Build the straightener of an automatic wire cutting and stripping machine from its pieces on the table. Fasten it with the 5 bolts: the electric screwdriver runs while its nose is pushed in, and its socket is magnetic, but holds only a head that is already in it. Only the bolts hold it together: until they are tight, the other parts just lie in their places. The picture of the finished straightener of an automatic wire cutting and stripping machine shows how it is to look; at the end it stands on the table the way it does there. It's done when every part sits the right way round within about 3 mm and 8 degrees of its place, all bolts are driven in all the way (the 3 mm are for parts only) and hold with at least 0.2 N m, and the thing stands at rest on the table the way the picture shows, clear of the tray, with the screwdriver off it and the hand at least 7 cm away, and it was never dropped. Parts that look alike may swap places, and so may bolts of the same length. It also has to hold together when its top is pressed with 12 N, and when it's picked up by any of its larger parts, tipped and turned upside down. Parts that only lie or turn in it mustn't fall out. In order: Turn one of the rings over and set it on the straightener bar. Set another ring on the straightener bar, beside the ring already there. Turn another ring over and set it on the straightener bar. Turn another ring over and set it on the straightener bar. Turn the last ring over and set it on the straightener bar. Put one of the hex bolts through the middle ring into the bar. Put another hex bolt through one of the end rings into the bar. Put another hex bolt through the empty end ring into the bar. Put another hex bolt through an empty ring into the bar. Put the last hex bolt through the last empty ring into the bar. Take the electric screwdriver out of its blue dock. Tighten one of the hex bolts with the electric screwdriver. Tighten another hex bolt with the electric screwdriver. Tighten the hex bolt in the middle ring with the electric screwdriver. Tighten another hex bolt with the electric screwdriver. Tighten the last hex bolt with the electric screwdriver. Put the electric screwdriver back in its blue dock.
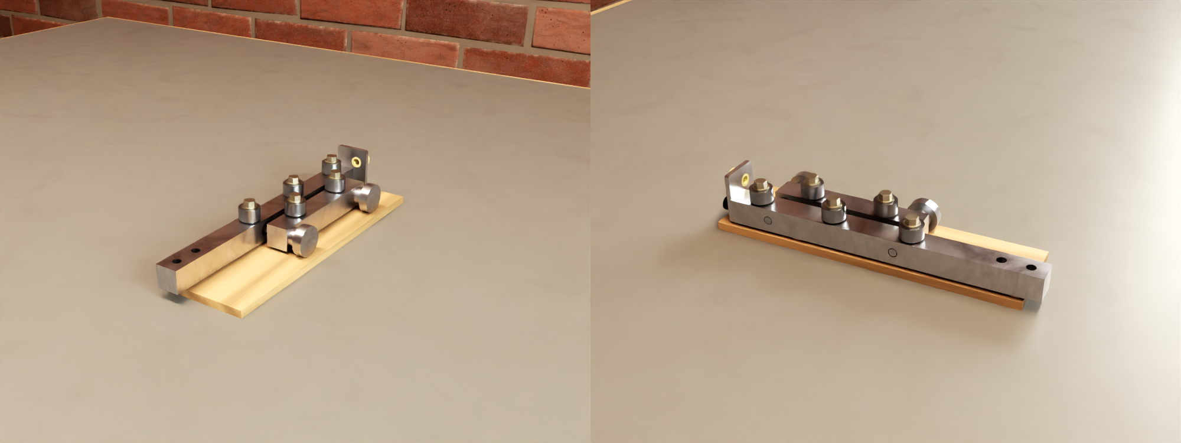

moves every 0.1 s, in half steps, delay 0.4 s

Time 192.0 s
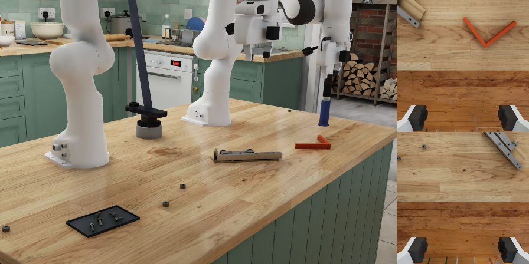C516 R542544594501600499561500580080e428473626 L614566668500600500561500579080e540476754

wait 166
R500500500500500500460
R496506498500500500460
R489516496500500500460
R475530491500500500460
R461544490500500500467
R448562485
R438576482
R432582482
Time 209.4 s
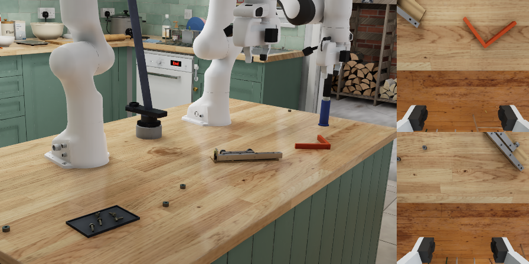C516 R541546593500600500560500580056e428473626 L614566668500600500561500579080e540476754

R432580482
R434580481500498500500
R436582479
R434584481
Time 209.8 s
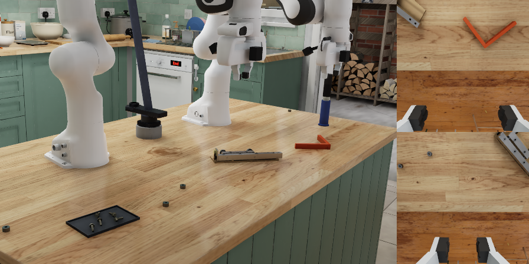C516 R527562589500600500560500580030e421472628 L614566668500600500561500579080e540476754

R432582482
R435584485
R439588490
R445588488
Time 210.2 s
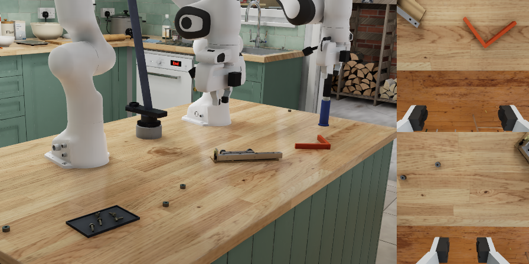C516 R514580585500600500559500580030e419472628 L614566668500600500561500579080e540476754

R452582487
R461578490499498498500
R470576491
R475576491
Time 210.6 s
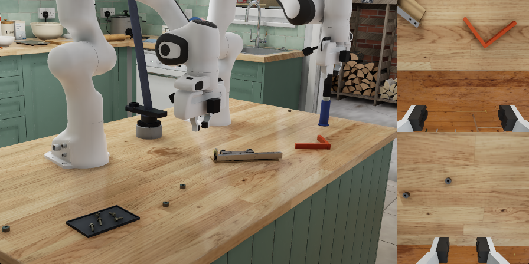C516 R501598582500600500559500580030e422472625 L614566668500600500561500579080e540476754

R482576494
R489568496
R496556498
R500540500
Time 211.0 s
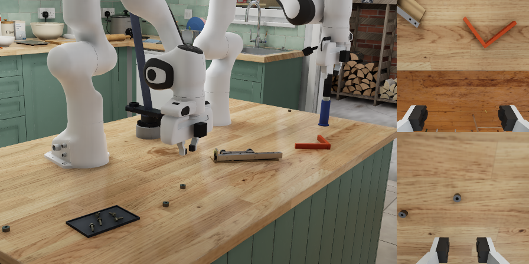C516 R495612580501600500559499581030e429474620 L614566668500600500561500579080e540476754

R501526502
R501512502
hold
hold
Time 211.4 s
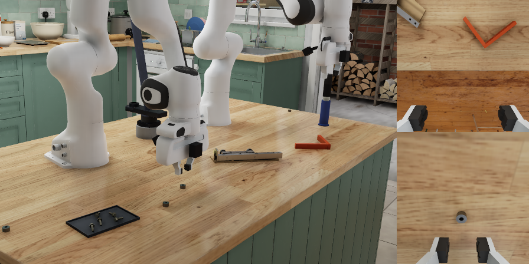C516 R493625580501600500558499581030e442479612 L614566668500600500561500579080e540476754

hold
hold
hold
hold
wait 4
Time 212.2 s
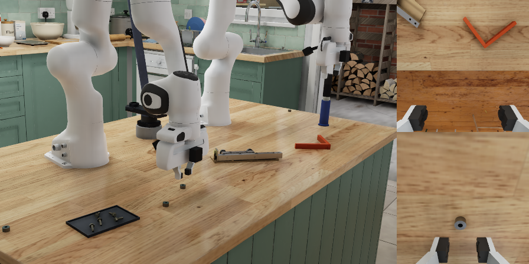C516 R493628580501600500559500581030e446481611 L614566668500600500561500579080e540476754

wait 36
R499502498
R499508496
R499518496
R499526496
R499530498
R500524500
R501516502
R500508500
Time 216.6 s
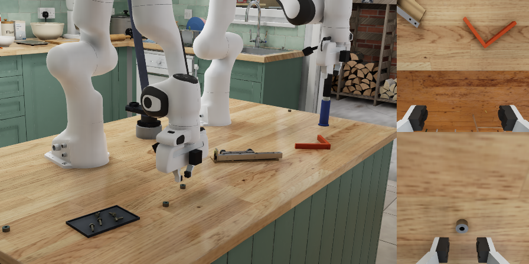C516 R493630579501600500559500581030e447482609 L614566668500600500561500579080e540476754

hold
hold
R500500500
R500500500500500500482
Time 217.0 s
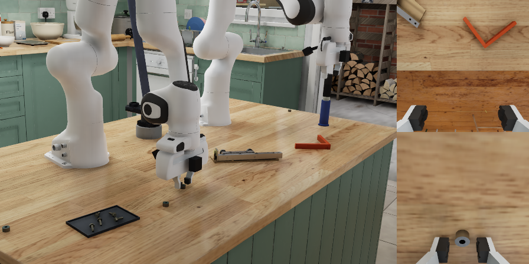C516 R493635579501600500559500581030e452485606 L614566668500600500561500579080e540476754

hold
hold
hold
hold
hold
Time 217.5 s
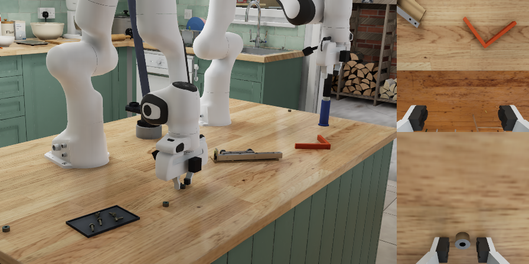C516 R492635579501600500559500581025e452486606 L614566668500600500561500579080e540476754

R500500500500500500496
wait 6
L500500500500500500460
R500492500 L494502499498500501460
R500482500 L486508495497500502460
R503468500503500498500 L477512493492500506460
R505460503511500494500 L470516491486500511466
R511452507517500489500 L463520488480500516500
R515448513522500486500 L455526485473500521500
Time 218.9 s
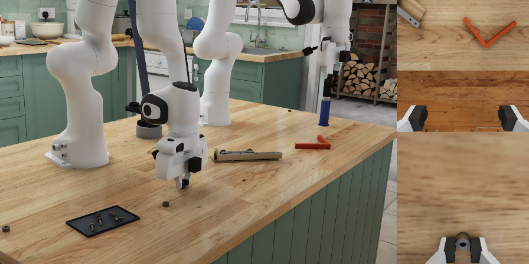C516 R492635579501600500559500581016e452485606 L614566668499600500561500579076e540476754

R523448520525500483500 L450528485470500523500
R529450528526502482500 L451526485469500522500
R536454536526502482500 L449526484469500522500
R542456541528500481500 L449524484468500525500
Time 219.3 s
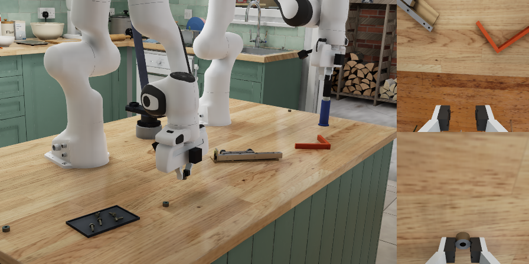C516 R493627580505600506558492581016e443481607 L608569666492599491560512579028e538475755

R549460546531500478500 L449526484468500525500
R553462548533500477500 L450526481468500525500
R555468551533500477500 L448526479470500523500
R556472552533500477500 L448524482470500523500
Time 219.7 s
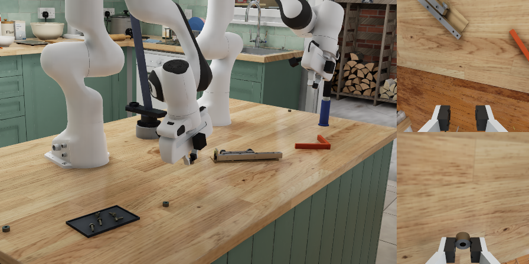C516 R500616586520595525556468577016e434476614 L596576662474591467555542572028e537475756

R556474552533500477500 L449524484470500523500
R555474551532500475500 L450526485470500526500
R556474552533502474500 L451524483470500526500
R555476554534502476500 L451524483468500525500
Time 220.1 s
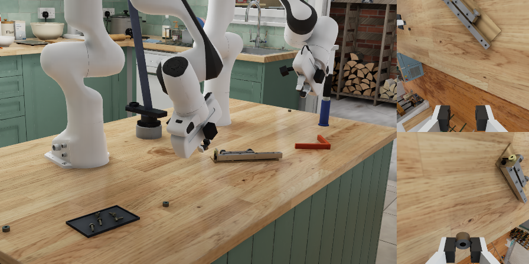C516 R509609595532585543550447568016e434475616 L587580659461577450547564561028e538475755

R556476555534502476500 L450522481468500525500
R556476555532500475500 L451522480468500525500
R556478555532500475500 L452518477468500525500
R555478554532502475500 L453518479470500526500
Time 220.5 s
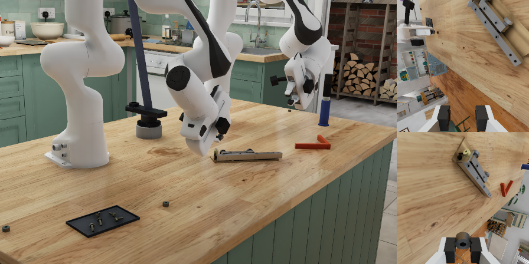C516 R521604606545566560539425554016e436477612 L576585655449556435534583545028e541477751

R553480552534502476500 L456514476471500525500
R553480552534502476500 L459512474472500522500
R549484550531502478500 L463508473476500518500
R543486548527502479500e529542452 L472506477484500515500
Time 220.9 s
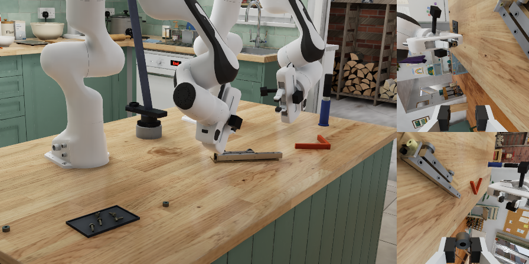C516 R532599618554543572525410535016e441480605 L566590650442531424519595524028e548480746

R538488542522500483500 L480502480489502509500
R531492534516500488500 L486500485495502504500
R522494528509500493500 L491500492
R515498519
